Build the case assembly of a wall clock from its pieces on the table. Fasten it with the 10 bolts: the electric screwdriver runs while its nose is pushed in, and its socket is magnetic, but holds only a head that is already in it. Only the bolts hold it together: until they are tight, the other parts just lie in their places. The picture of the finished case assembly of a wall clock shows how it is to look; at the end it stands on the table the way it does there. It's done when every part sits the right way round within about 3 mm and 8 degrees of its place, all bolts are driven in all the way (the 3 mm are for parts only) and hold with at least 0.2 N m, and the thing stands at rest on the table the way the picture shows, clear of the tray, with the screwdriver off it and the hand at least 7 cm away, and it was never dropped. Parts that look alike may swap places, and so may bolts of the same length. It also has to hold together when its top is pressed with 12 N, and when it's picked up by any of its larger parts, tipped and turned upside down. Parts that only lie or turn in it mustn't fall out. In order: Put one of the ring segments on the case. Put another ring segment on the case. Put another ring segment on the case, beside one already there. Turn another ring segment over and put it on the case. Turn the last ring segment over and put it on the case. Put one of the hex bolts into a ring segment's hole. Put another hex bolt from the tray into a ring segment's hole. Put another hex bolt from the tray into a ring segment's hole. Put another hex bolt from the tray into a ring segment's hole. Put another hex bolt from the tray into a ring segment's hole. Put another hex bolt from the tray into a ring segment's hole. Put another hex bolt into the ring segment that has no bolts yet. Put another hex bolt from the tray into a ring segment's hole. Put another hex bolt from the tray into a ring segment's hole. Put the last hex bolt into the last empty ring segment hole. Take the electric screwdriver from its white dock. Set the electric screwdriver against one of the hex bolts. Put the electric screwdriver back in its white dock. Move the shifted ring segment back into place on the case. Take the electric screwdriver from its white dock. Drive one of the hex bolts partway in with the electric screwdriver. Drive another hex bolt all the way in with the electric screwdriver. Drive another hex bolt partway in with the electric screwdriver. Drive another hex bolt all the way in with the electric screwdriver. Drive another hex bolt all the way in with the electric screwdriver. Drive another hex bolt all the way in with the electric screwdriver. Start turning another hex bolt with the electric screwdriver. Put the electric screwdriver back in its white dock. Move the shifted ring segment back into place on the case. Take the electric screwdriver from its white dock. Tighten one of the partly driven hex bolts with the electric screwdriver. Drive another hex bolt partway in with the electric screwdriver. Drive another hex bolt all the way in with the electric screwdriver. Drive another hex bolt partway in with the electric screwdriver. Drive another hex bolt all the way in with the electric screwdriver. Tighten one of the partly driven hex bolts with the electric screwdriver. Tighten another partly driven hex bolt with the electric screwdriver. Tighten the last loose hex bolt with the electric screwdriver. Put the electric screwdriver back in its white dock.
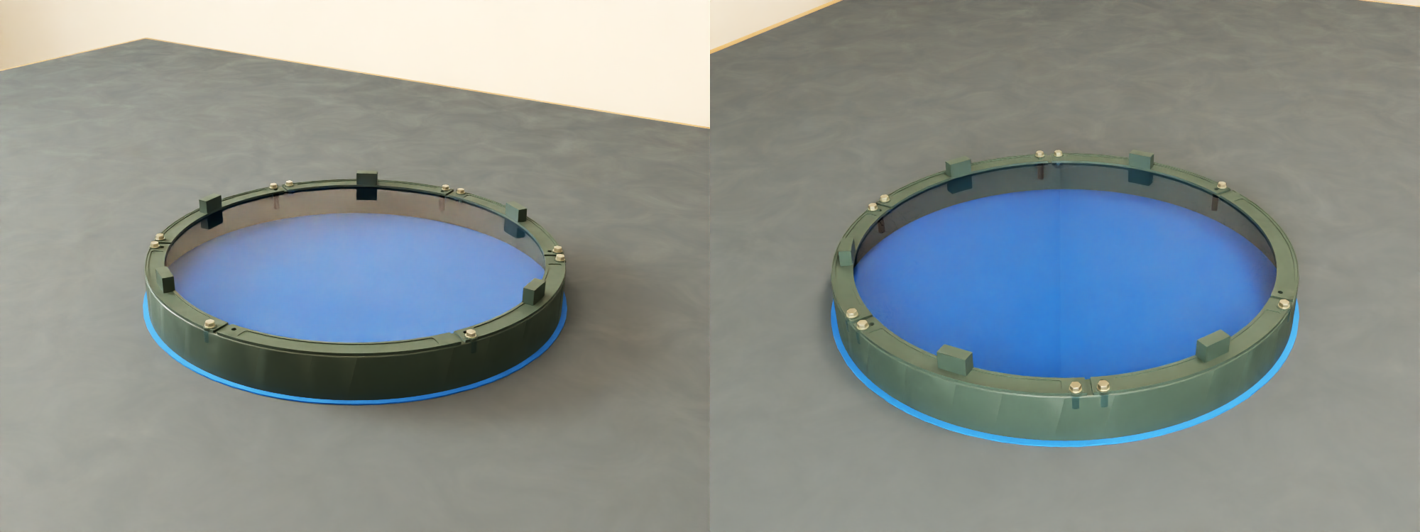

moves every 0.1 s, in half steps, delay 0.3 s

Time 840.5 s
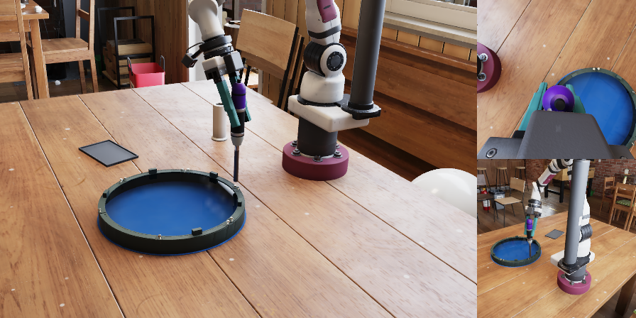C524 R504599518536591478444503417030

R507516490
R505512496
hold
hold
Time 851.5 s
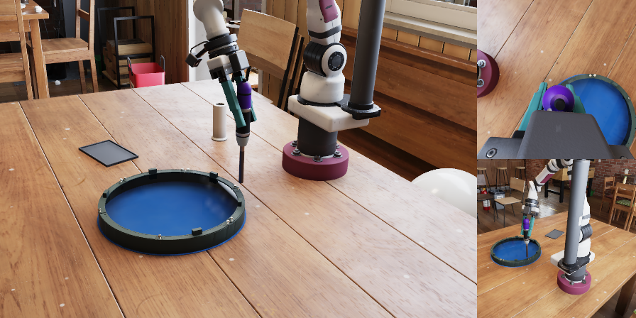C524 R507598514537590478445502417030

R491508529486500497500
R491510525488500498500
R493508517491500500500
R497508510496500500500
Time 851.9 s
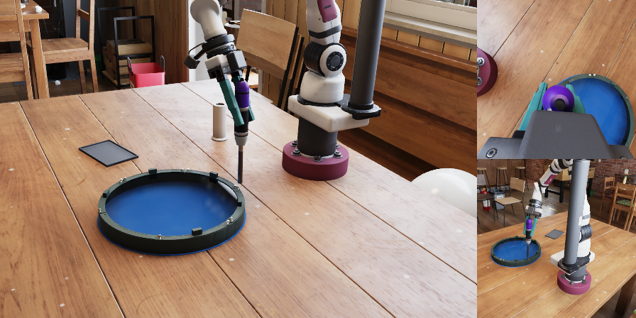C524 R506599518538588471444497417030

R500508504498500499500
R500508500
R500506500
R500510500
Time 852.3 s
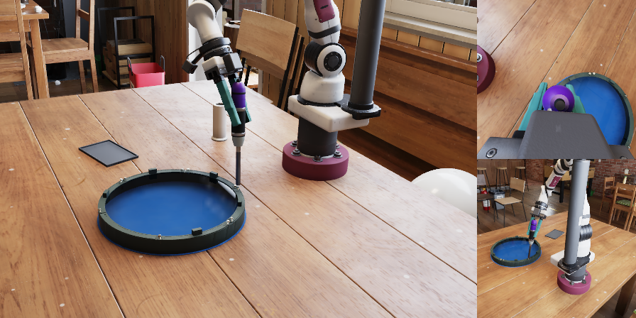C524 R504602522539585465444491417030

R500512500
hold
hold
R501506498
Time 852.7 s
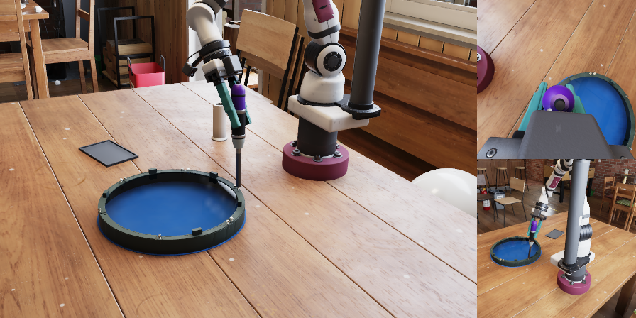C524 R504603522539584464444491417030

hold
R501506498
R503504495504500500500
R504504488508500502500
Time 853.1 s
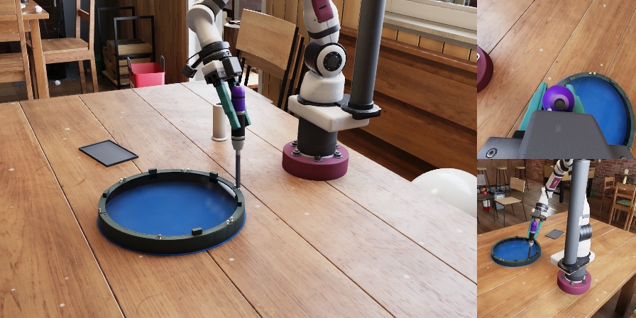C524 R504603521539585464444490417030

R504504484512500502500
R505504482514500503500
R505504482514500503500
R505504482512500502500
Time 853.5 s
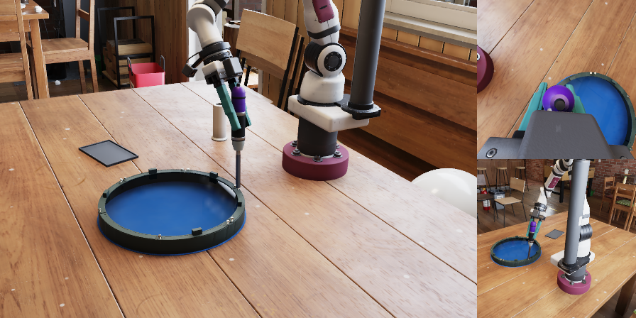C524 R504603520539586466445493417030

R503506486511500501500
R503506490506500501500
hold
hold
